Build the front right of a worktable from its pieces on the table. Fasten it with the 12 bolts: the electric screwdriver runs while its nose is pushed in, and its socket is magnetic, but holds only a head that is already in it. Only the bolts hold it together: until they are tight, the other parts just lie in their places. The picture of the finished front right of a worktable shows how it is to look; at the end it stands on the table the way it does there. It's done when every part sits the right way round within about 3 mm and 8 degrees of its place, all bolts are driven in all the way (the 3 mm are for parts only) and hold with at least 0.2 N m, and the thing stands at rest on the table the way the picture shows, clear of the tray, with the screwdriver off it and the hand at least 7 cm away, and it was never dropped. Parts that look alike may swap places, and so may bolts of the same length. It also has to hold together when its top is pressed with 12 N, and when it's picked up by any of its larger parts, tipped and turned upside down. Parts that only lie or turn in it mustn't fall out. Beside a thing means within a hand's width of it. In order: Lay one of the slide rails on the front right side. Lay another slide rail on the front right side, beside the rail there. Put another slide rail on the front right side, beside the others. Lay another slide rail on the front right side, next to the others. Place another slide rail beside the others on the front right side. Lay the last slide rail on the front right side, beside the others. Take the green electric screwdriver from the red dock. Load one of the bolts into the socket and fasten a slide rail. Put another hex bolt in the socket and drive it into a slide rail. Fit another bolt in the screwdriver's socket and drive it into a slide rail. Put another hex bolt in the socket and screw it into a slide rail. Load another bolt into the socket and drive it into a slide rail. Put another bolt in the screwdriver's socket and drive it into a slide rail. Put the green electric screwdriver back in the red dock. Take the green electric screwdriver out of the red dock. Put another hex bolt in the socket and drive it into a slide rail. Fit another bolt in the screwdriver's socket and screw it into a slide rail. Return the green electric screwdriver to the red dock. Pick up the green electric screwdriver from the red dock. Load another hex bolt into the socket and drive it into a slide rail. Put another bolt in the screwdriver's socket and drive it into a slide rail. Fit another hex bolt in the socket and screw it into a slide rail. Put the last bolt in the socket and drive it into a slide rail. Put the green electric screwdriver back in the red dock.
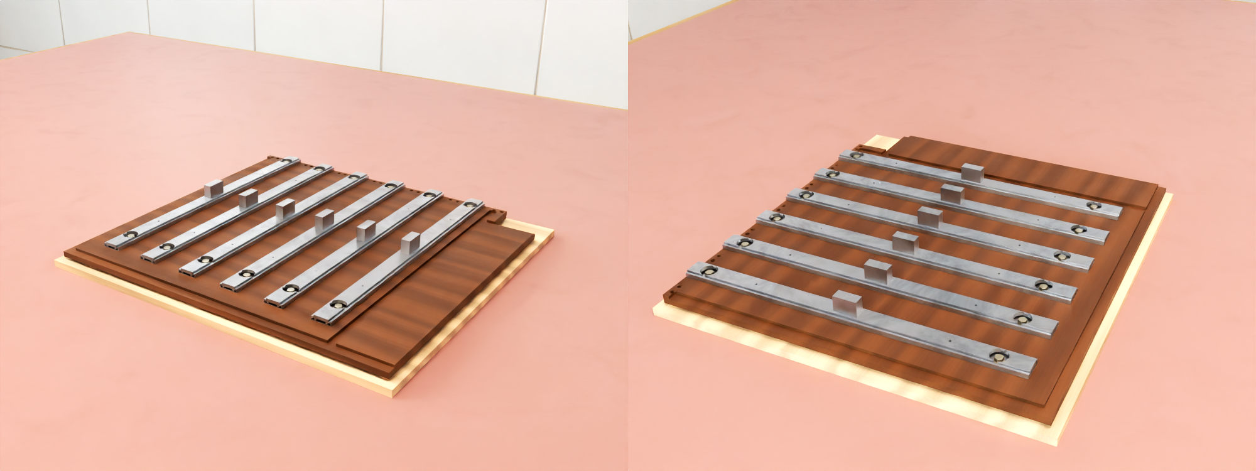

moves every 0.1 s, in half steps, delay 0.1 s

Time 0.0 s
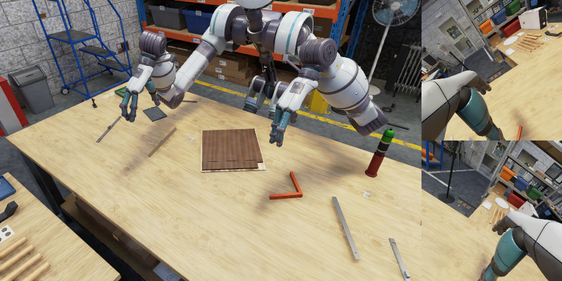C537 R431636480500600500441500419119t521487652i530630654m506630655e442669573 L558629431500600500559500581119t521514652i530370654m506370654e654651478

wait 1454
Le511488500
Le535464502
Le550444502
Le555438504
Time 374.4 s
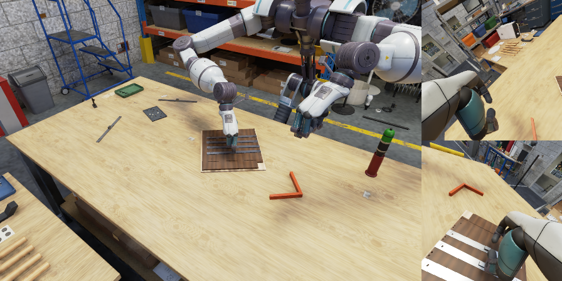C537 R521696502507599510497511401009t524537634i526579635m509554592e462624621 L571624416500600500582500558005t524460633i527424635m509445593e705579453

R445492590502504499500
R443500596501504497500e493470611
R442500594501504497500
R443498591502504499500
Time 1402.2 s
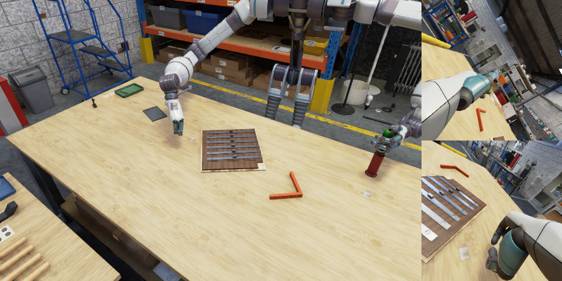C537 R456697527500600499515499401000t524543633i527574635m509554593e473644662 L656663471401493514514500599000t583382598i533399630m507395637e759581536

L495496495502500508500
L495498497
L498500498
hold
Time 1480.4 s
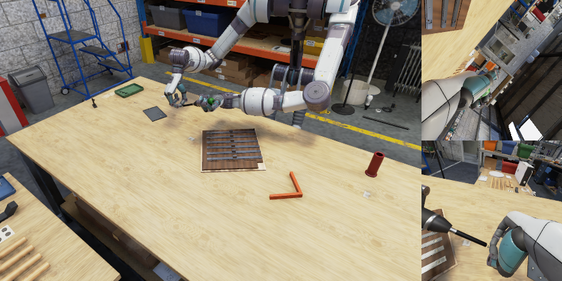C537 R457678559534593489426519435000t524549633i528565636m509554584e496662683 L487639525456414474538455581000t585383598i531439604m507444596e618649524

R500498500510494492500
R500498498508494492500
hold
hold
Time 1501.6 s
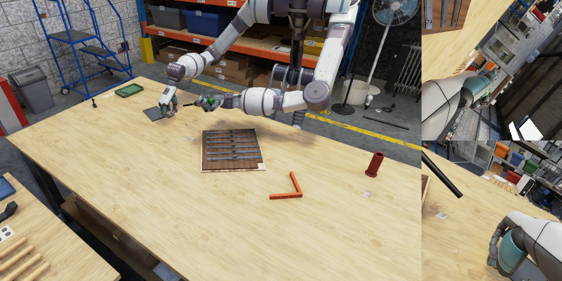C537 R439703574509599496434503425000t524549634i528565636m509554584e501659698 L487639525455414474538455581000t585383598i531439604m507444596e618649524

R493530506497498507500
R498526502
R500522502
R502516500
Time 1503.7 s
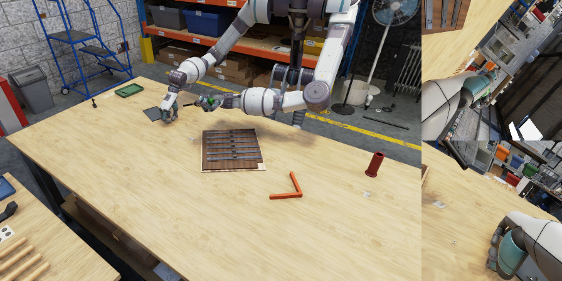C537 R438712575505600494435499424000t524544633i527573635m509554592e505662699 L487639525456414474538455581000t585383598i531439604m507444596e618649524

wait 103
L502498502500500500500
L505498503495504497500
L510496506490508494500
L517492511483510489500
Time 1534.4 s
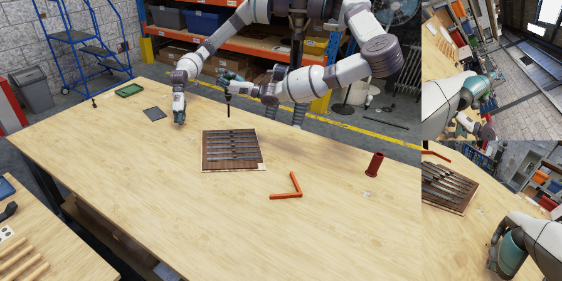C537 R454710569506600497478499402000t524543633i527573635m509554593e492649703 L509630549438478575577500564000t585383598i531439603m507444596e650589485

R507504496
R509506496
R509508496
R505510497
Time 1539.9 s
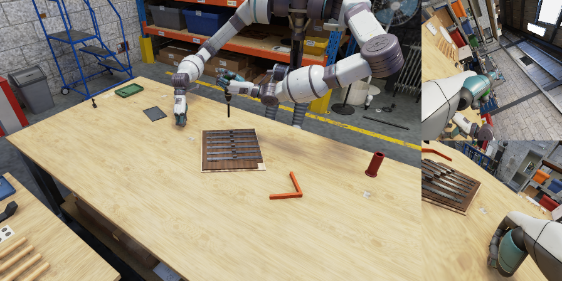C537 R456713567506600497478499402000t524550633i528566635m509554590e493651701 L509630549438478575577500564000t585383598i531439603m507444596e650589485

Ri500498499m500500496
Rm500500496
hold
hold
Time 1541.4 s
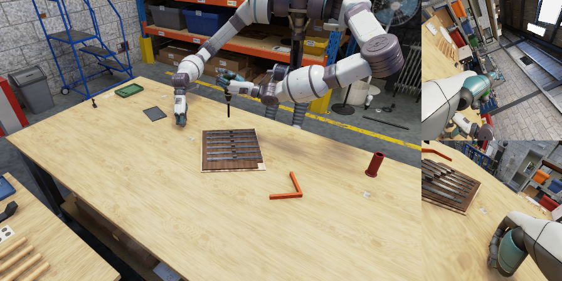C537 R456713567506600497478499402000t524550633i528565635m509554584e493651702 L509630549438478575577500564000t585383598i531439603m507444596e650589485

hold
R502494500
R502486502
R500480502
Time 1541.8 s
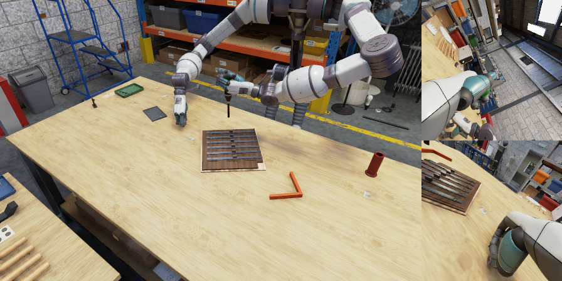C537 R456713567506600497478499402000t524550633i528565635m509554584e487645703 L509630549438478575577500564000t585383598i531439603m507444596e650590485

R498482502
R498490500
R498496500
hold
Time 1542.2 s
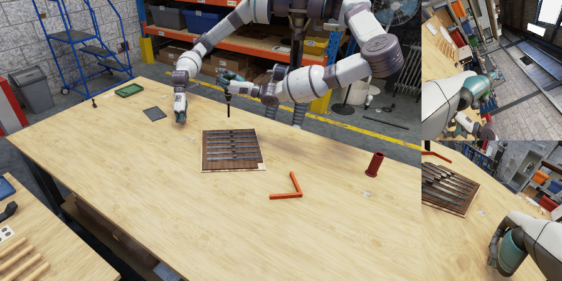C537 R456710568506600497478499402000t524550633i528565635m509554584e486643704 L509630549438478575577500564000t585383598i531439603m507444596e650589485

hold
R500500500
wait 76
R500498500
R502484500 L498502498502498502500
R502470498502500498500 L493504495507494505500
R504470491507498492500t500502498 L490506492514490507500
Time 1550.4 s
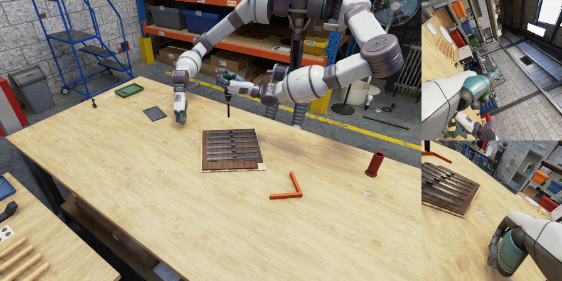C537 R456708568506600497478499402000t524550633i528565635m509554584e486642704 L509630549438477575577500564000t585383598i531439603m507444596e650590485

R507476484509494486500 L489506488517488511500
R508486482511492483500 L487510487519486512500
R504494483512494481500i500498500 L485510487519486512500
R501500485515496482500t501503499 L483510489519486512500i500501497e482556518
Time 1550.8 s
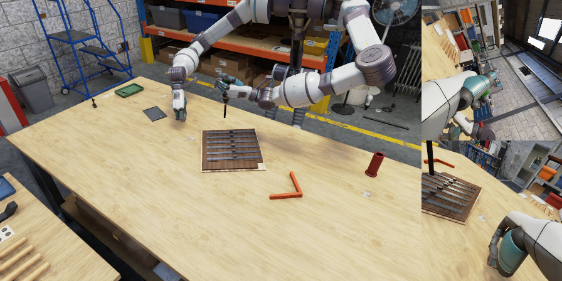C537 R458703565514599503482506402000t524549633i528565635m509554584e481640699 L506631546434464566572497570000t585383598i531439603m507444596e648601487

R497500488515496482500 L485508489521486512500
R494500493517498484500 L485508489521486510500
R491500496517500486500 L485508489519486510500
R488500501518502490500 L483508489519486512500e477552526
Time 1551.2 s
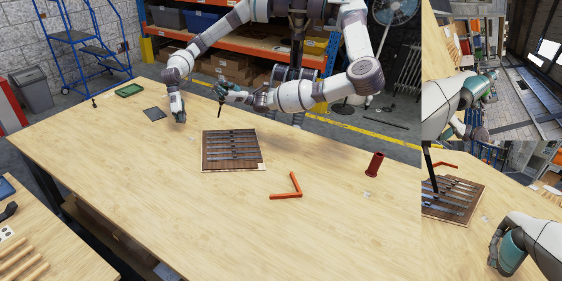C537 R458703563527595515486519403000t524549633i528565635m509554584e476640689 L503633542432449553565492576000t585383598i531439603m507444595e645613492

R485500507521504491500 L486510491521486512500
R480496511521506491500 L484506491521486512500m500500497
R476494513519508492500 L484508491521486510500
R473494516519510494500 L484506491521486512500e474544530
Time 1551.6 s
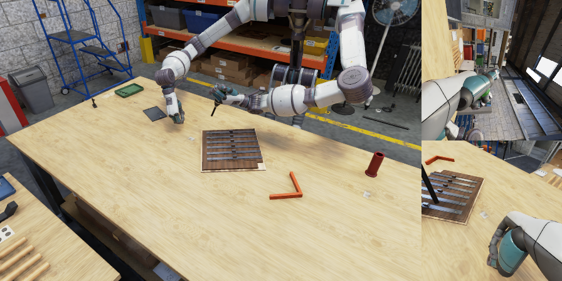C537 R455703565534590527485534407000t524549633i528565636m509554584e473639682 L500634539433436537558486580000t585383598i531439603m507444595e641624497

R469492519519510494500 L485504489519486512500
R469492519518512496500 L483504489519486512500i500501497
R470494521518514496500 L484508491521486512500m500500496
R470492523518514496500 L484506493521486512500
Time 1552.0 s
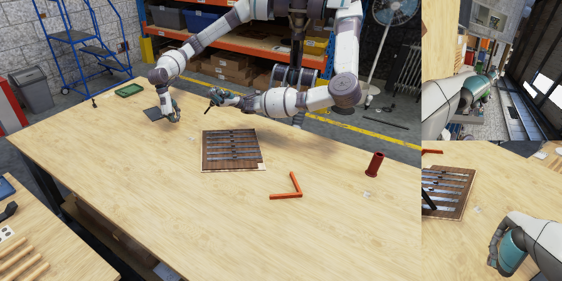C537 R449701569541584536480546414000t524549633i528565636m509554584e470637678 L496635536436426521552479583000t585383598i531439603m507444595e635633504

R468488523516516497500 L486504493521486512500
R468488523514516497500 L484506491521486512500i500501497e469534536
R466488524514516497500 L482506492521486510500
R467486526514518499500 L482504492521486512500m500500496
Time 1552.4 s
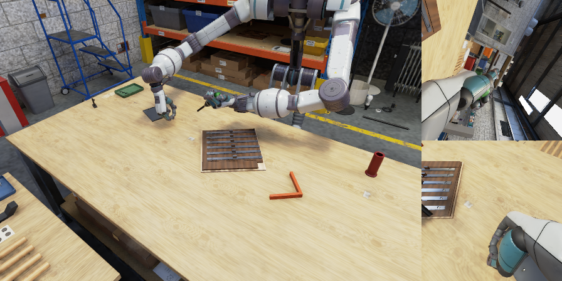C537 R443699574548578540472557423000t524549633i528565636m509554584e468634677 L494637533442419503545471584000t585383598i531439603m507445595e629642512

R467486528514518499500 L482506492521486512500
R465486528512518497500 L483506489521486512500
R466488524512518497500 L483504489521488512500i500501497
R469490519510516498500 L484504493518490508500
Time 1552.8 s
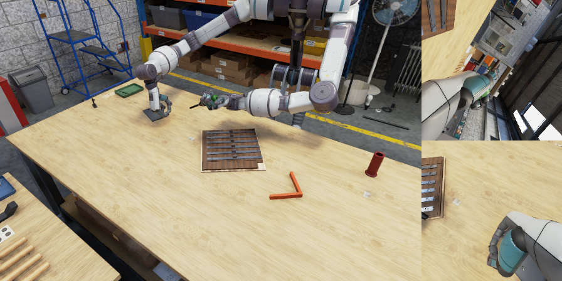C537 R436696580555573540463564433000t524549633i528565636m509554584e466631677 L490638530450415486540462584000t585383598i531440603m507445595e623648520

R478492511508510498500 L489500494514492507500
R487494507504506501500 L495498497
R497498503502502502500
L500498500502500500500
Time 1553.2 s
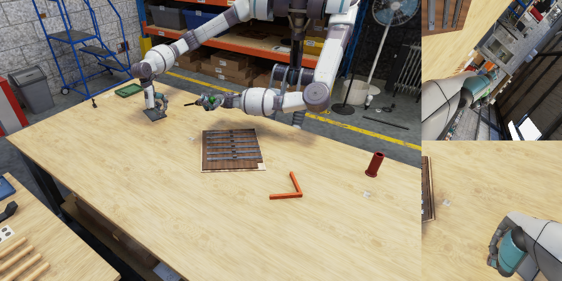C537 R431694583560570539459569440000t524549633i528565636m509554584e465629676 L488639528456414475538457582000t585383598i531440603m507445595e618652525

hold
L500498500502500500500
L500496500
hold
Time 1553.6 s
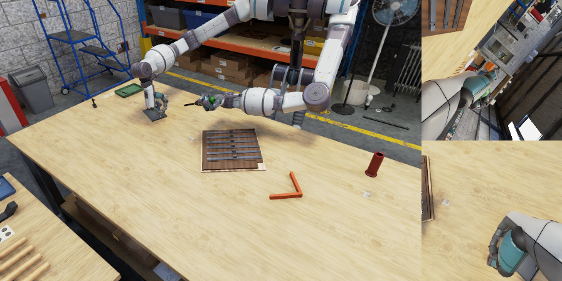C537 R431694583560570539458569440000t524549633i528565636m509554584e465629676 L488639528456414474537456582000t585383598i531440603m507445595e618652525

L500498500502500502500
L500498500
hold
hold
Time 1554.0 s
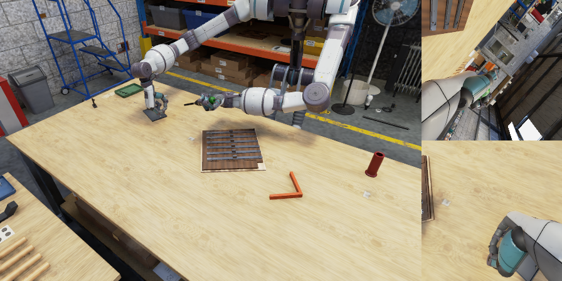C537 R431694583560570539458569440000t524549633i528565636m509554584e465629676 L488639528456414473538456581000t585383598i531440603m507445595e618652526

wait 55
R502498500
R511494493497502503500
R522486487493504506500
R532478479490506508500
R541474472486508509500
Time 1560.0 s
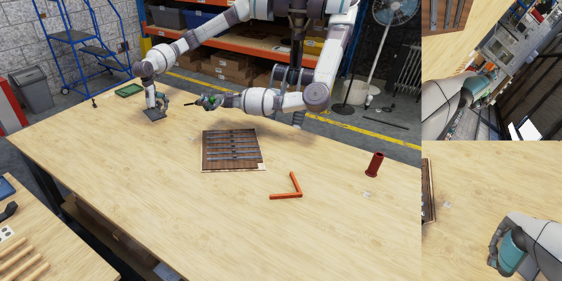C537 R433693581559572537456566439000t524549633i528565636m509554584e465629678 L488639528456414473538456581000t585383598i531440603m507445595e618652526

R544474470486510509500
R546474469486510511500
R546474465486508511500
R548474465486508509500
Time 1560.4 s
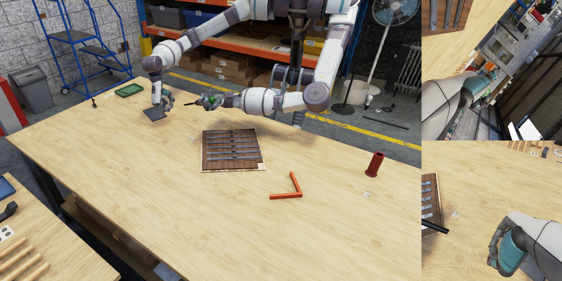C537 R442688574554580526447556437000t524549633i528565636m509554584e466628685 L488639528456414474538456581000t585383598i531440603m507445595e618652526

R546472467486510509500
R545472472486508509500
R539474473490506508500
R535480474493504506500
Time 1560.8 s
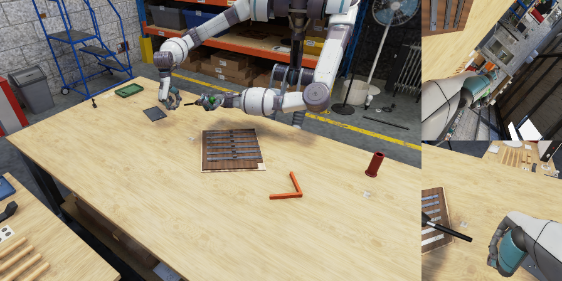C537 R452682567549586514439545435000t524549633i528565636m509554584e468629688 L488639528456414474538456581000t585383598i531440603m507445595e618652526

R528484477
R519490485
R509496494500500498500
R502498498
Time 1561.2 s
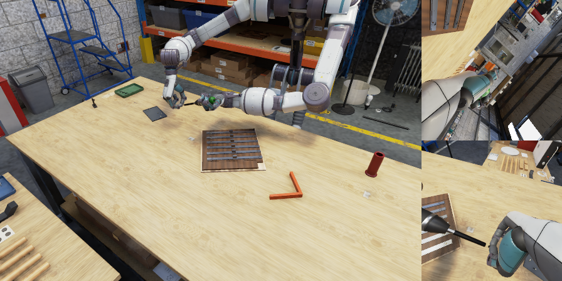C537 R458678562547588510437541434000t524549633i528565636m509554584e469630687 L488639528456414473538456581000t585383598i531440603m507445595e618652526

R500498500
hold
hold
hold
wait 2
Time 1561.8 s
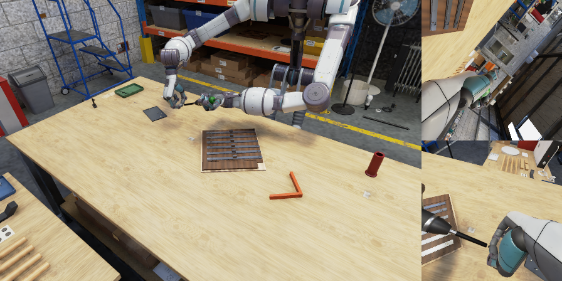C537 R458678562547588510437542434000t524549633i528565636m509554584e469631687 L488639528456414473538456581000t585383598i531440603m507445595e618652526

hold
hold
hold
hold
hold
hold
hold
hold
Ri500499500
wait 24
R502500500498502502500
R504500499497502503500
R504498499497502503500
R504498499
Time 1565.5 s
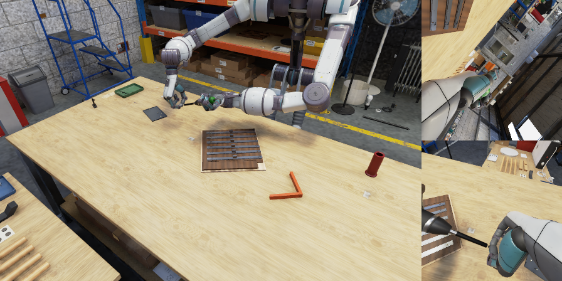C537 R458678561546588509436540435000t524549633i528565636m509554584e469631687 L488639528456414473538456581000t585383598i531440603m507445595e618652526

R503498497500500500500
R503500497503498497500
hold
R502500498503498497500t500503498
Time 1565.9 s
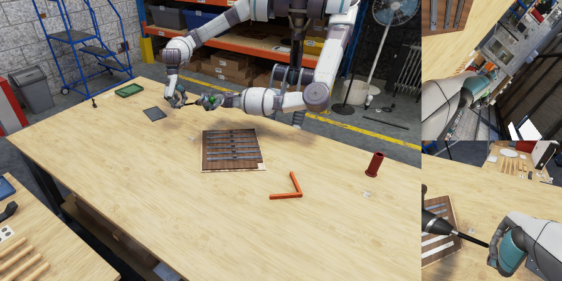C537 R459678561546588509436540435000t524549633i528565636m509554584e469631687 L488639528456414473538456581000t585383598i531440603m507445595e618652526

R500498498503498497500
R500498500503498497500
R500500500503498497500
R502500500502498498500
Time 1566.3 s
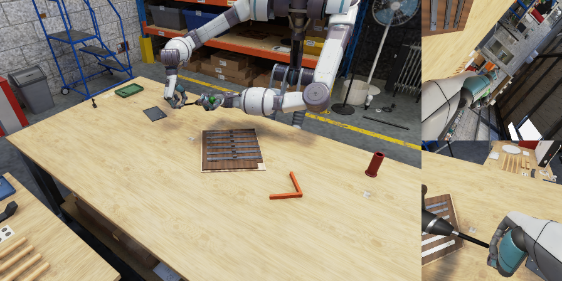C537 R459678561548587512438543435000t524549633i528565636m509554584e468631685 L488639528456414473538456581000t585383598i531440603m507445595e618652526

R500500498502498498500
R500500500503498497500
R500500500503498497500
R500500500503498497500
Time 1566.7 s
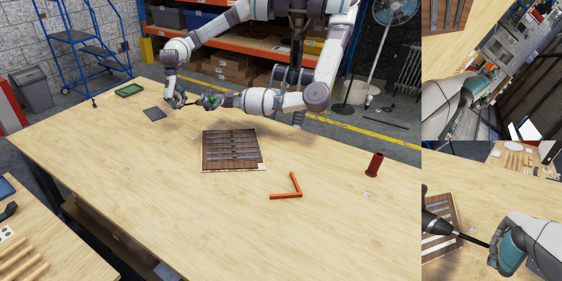C537 R459678561550586514440546435000t524549633i528565636m509554584e468631683 L488639528456414473538456581000t585383598i531440603m507445595e618652526

hold
R502498498502498498500
hold
Rt501503498
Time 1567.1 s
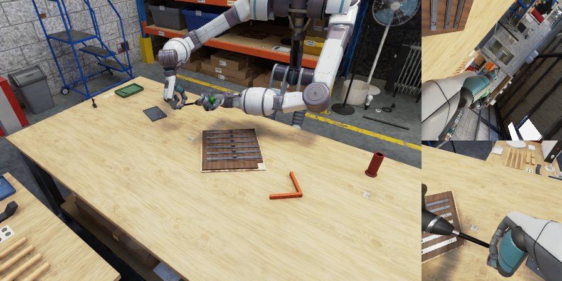C537 R459678561551584516441548435000t524550633i528565636m509554584e468632682 L488639528456414473538456581000t585383598i531440603m507445595e618652526

hold
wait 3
R498500502498502502500
R495500505495504505500
R493502508
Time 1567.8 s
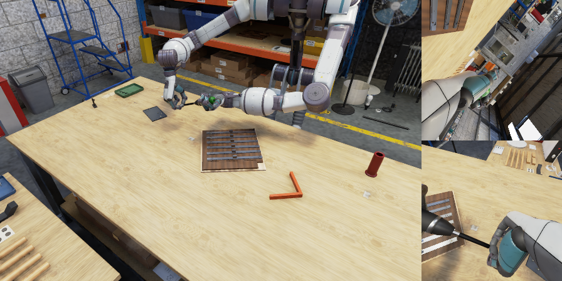C537 R459678561551585516441548435000t524550633i528565636m509554584e468632682 L488639528456414473538456581000t585383598i531440603m507445595e618652526

R493504508
R495504505
hold
hold
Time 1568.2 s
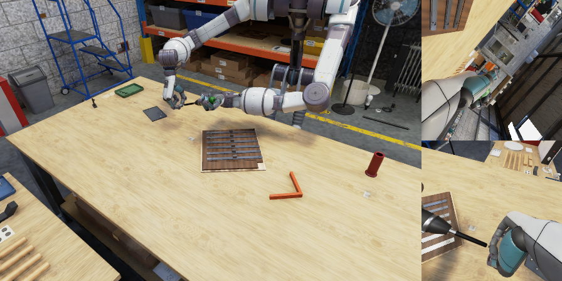C537 R458679562550586514440546435000t524550633i528565636m509554584e468631685 L488639528456414474538456581000t585383598i531440603m507445595e618652526

hold
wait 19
Ri500499499
hold
hold
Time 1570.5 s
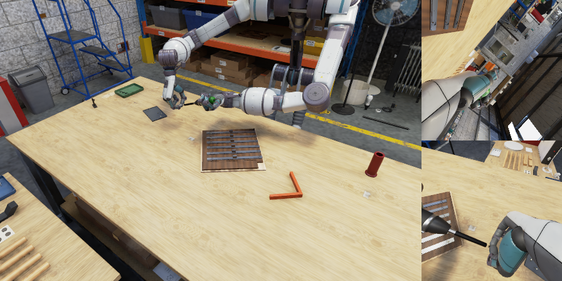C537 R458678562550586514440546435000t524550633i528565636m509554584e468631685 L488639528456414473538456581000t585383598i531440603m507445595e618652526

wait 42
Rt502503498
hold
hold
Rt501503498
hold
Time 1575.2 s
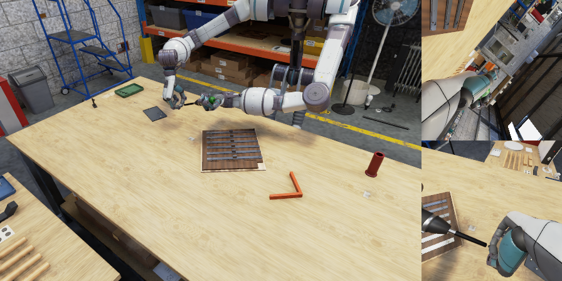C537 R458678562550586514440546435000t525550633i528565635m509554584e468631685 L488639528456414473538456581000t585383598i531440603m507445595e618652526

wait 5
R502500500498502502500t500503498
R504500499495502505500
R506498499493504506500
R505498497493504506500
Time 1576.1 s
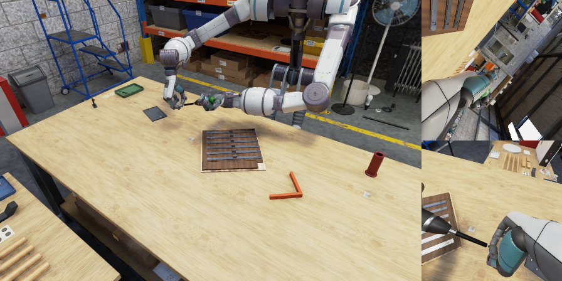C537 R458679562548587511438543434000t525550633i528565635m509554584e468631686 L488639528456414473538456581000t585383598i531440603m507445595e618652526

R505498497
R504498499500500500500
R502498500502498498500
R502500498502498498500
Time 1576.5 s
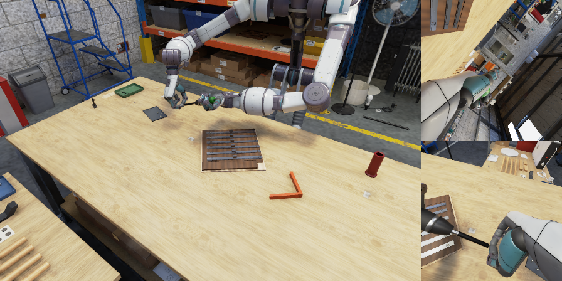C537 R459678561547588509436541434000t525550633i528565635m509554584e469631687 L488639528456414473538456581000t585383598i531440603m507445595e618652526

R502500498503498497500
R500498498
R500498498503498497500
hold
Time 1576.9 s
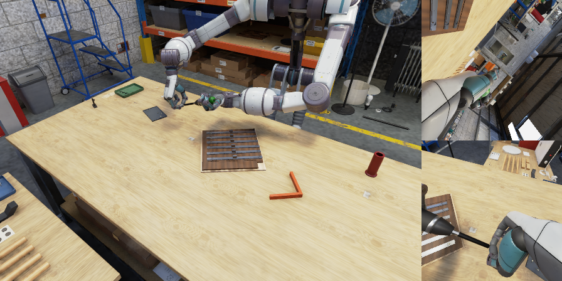C537 R459678561548587511438543434000t524550633i528565635m509554584e469631685 L488639528456414473538456581000t585383598i531440603m507445595e618652526

R500500498503498497500
R500498498
R502498500503498497500
R502502502
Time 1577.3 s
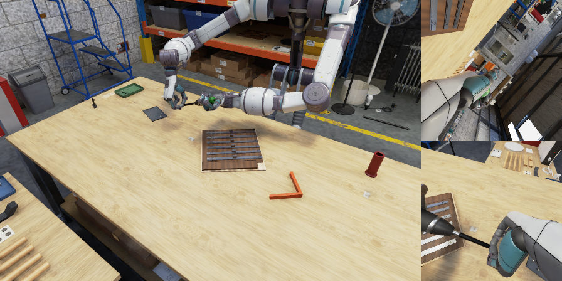C537 R459678560549586514440546435000t524550633i528565635m509554584e468632683 L488639528456414474538456581000t585383598i531440603m507445595e618652526

R500502500503498497500
R500500500
Li500501497
Lm500500496
